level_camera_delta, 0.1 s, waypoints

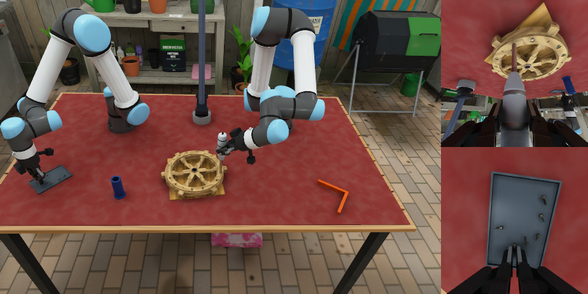R -723 972 883, -1 100 0, 83 0 -56, 5. L 43 806 931, -63 65 42, -57 -1 -82, 37. Camera 1001, 2 65 76, 100 -4 0

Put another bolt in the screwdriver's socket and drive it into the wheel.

R500500502500500500503 L500499500500500499490
